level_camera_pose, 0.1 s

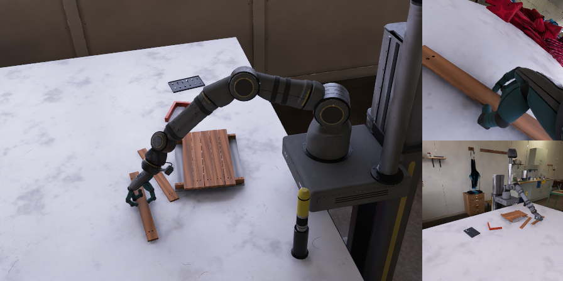R -285 1036 1076, 8 97 -25, -95 0 -31, 17, tips 14 18 91, 14 58 92, 6 38 52. Base. Camera 1802, -4 59 80, 100 6 0
R429759519508597475405500469017t500500500i500500500m500500500 B500500500

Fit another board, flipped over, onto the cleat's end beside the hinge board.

R429750519508597475405500469002t501511496i503488495
